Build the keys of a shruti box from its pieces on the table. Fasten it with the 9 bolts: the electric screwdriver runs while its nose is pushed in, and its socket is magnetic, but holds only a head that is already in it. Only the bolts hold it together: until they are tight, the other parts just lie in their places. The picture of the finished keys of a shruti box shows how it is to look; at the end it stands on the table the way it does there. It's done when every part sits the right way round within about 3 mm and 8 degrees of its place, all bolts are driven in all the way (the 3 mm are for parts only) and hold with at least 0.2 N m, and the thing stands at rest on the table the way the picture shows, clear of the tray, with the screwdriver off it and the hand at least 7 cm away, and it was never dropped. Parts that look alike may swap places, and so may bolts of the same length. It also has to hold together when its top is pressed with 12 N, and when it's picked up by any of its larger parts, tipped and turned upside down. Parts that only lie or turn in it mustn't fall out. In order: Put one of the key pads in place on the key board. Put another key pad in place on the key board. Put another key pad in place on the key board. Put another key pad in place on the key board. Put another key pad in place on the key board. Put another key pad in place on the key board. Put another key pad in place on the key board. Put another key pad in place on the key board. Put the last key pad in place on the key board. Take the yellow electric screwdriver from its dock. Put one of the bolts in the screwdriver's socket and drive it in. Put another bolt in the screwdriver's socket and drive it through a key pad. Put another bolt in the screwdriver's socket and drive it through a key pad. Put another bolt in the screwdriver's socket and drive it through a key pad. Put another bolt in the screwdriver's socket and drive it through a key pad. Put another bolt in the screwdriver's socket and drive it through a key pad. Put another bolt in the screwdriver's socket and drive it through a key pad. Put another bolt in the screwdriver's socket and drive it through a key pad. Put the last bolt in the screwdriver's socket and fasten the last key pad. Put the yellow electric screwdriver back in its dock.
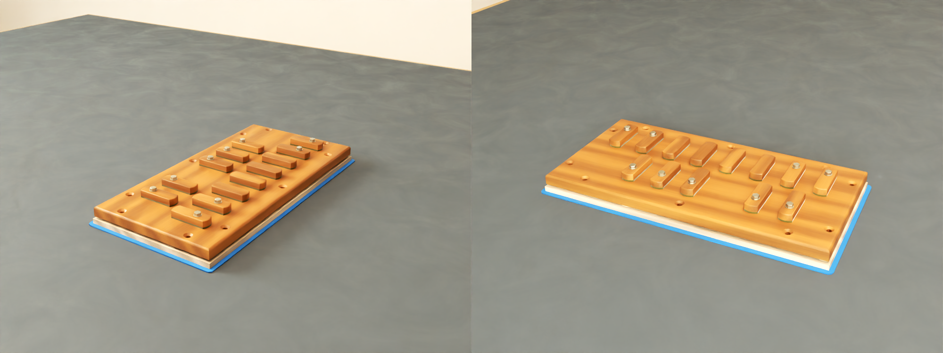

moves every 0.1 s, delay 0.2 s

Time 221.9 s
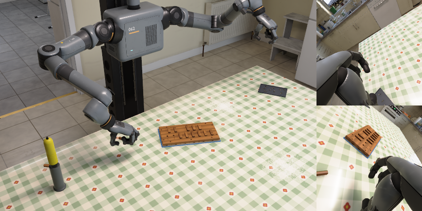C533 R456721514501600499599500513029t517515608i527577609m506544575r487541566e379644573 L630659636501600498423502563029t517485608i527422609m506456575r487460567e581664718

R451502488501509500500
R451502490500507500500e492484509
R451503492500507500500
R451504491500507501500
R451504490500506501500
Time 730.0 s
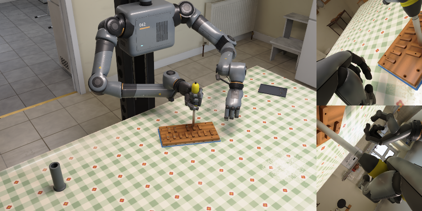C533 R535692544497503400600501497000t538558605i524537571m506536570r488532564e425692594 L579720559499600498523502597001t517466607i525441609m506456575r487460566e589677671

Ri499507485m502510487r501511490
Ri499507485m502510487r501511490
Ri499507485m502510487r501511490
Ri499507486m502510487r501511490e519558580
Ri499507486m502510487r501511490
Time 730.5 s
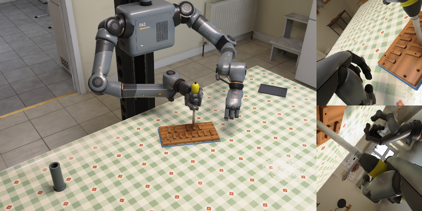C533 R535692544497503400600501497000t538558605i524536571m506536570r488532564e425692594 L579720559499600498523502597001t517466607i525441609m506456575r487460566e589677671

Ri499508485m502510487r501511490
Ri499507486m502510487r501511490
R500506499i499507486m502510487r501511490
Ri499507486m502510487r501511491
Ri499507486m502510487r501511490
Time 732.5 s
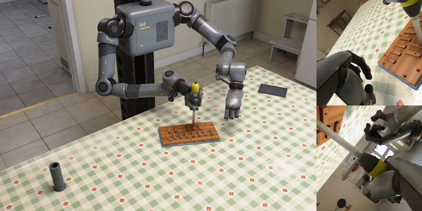C533 R535692544497503400600501497000t538558605i524537571m506536570r488532564e430707614 L579720559499600499523502597001t517466607i525441609m506456575r487460566e589677671

Ri499507486m502510487r501511491
Ri499507486m502510487r501511491
Ri499507486m502510487r501511490
Ri499507486m502510487r501511490
Ri499507486m502510487r501511490
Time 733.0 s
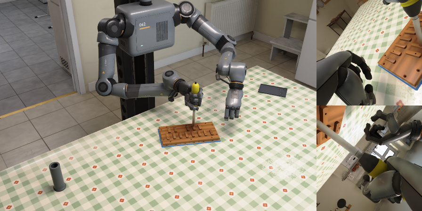C533 R535692544497503400600501497000t538558605i524536571m506536570r488532564e430707614 L579720559499600499523502597001t517466607i525441609m506456575r487460566e589677671

Ri499507486m502510487r501511491
Ri499507486m502510487r501511491
Ri499507486m502510487r501511491
Ri499507486m502510487r501511490
Ri499507486m502510487r501511490
Ri499507486m502510487r501511490
R500503500i499508486m502510487r501511491 L503496503500499500500
R500499500i499508486m502510487r501511491 L509486509500497500500
R500493500i499507486m502510487r501511491 L518482518500491500500
R499485501i499507486m502510487r501511491 L527486528500483500500
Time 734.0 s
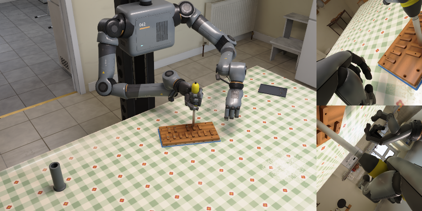C533 R535691544497503400600501497000t538558605i524537571m506536570r488532564e430707614 L579718560499600498522502598001t517466607i525441609m506456575r487460566e591676673

R499474501i499507486m502510487r501511490 L532492534500477500500
R500467502i499507486m502510487r501511490 L533495536500473500500
R501465501i499508486m502510487r501511490 L533498536500472500500
R501466500i499508486m502510487r501511491 L533500535501472500500
R502466500i499508486m502510487r501511491 L534500536501472500500t500501500
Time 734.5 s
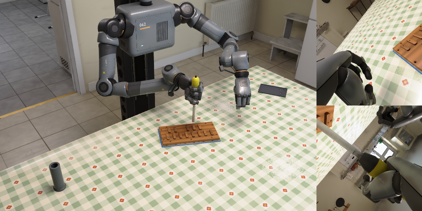C533 R535680544497502400600501497000t538558605i524536571m506536570r488532564e433705610 L595712576500600498484502599001t517466607i525441609m506456575r487460566e595678691

R503467502i499507486m502510487r501511491 L534500537500471500500
R506468504500499500500i499507486m502510487r501511490 L534500537500471500500
R509469506i499507486m502510487r501511490 L534500537501472500500e501498522
R512472507501498500500i499508486m502510487r501511490 L534501537501472500500i500499500
R515476509501497500500i499508486m502510487r501511491 L535501537501471500500
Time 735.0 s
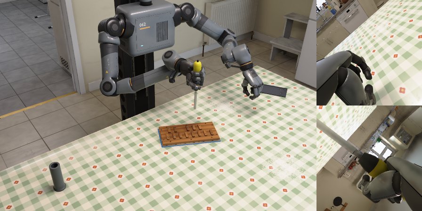C533 R537662545498501400600501498000t538558605i524536571m506536570r488532564e440701604 L612712597500600498436502577002t517467607i525441609m506456575r487460566e595679706

R518480511501497499500i499508486m502510487r501511491 L534500537501471500500
R520484512501497499500i499508486m502510487r501511491 L534499537501472500500
R521487512500497500500i499508486m502510487r501511490 L534499538501472500500
R521489513500497500500i499508486m502510487r501511490 L534500537501471500500e499498508
R520490513500496500500i499508486m502510487r501511490 L535501536501471499500
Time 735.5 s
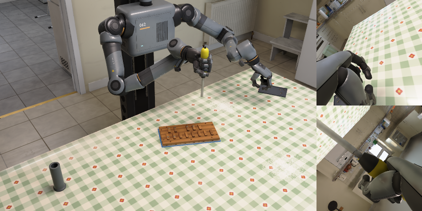C533 R547652550503502400600501503000t538558605i524537571m506536570r488532564e451698600 L630712617501600498406501534003t517467607i525440609m506456575r487460566e594679714

R520490512501496500500i499508486m502510487r501511491 L535501536501471500500
R520491512501497500500i499508486m502510487r501511491 L535501536500471500500
R521491512500497500500i499508486m502510487r501511491e515489493 L536501537501472500500
R522491513500496500500i499508486m502510487r501511490e512484487 L534506536501473500500t500501500
R522490513501496500500i499508486m502510487r501511490e512481484 L532513534501474500500
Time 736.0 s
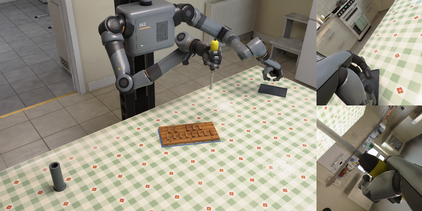C533 R558647556508501400600501508000t538558605i524537571m506536570r488532564e460693598 L648712636501600499402501481003t517467607i525440609m506456575r487460566e594679715

R521490512501496500500i499508486m502510487r501511490e513482488 L526525529501480500500
R521491512501496500500i499508486m502510487r501511491e513484492 L519537522500488500500
R521492513500496500500i499508486m502510488r501511491e513482491 L511541515500494499500
R520492512500497500500i499508486m502510488r501511491e513483492 L505535508
R515494508501498500500i499508486m502510487r501511490 L501524504
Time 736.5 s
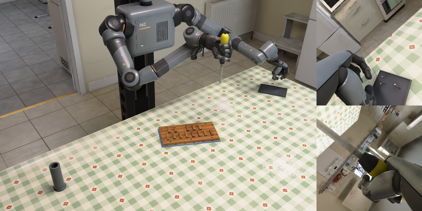C533 R571642563515501401599501515000t538558605i524537571m506536570r488532564e467684592 L662725651501600500415500447003t517468607i525440609m506456575r487460566e592682714

R506497504i499508486m502510487r501511490
R500499501501499500500i499508486m502510487r501511490 L499502500
Ri499508486m502510487r501511491
R499499500i499508486m502510487r501511491
Ri499508486m502510487r501511491
